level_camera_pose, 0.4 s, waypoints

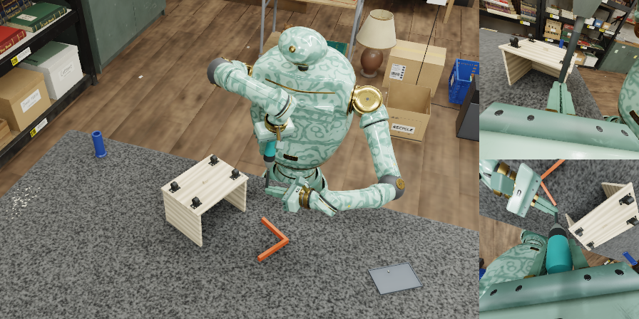R 108 971 1147, -8 97 23, -95 0 -33, 37. L 119 1142 1136, -85 24 48, 49 0 87, 2. Base. Camera 2087, 1 66 75, 100 -2 0
R527743537492597523405500467037 L530785534415524548549500587002 B500500500

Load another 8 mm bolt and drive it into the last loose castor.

R528743537502597524400500508000 L530786534415524548549500587000
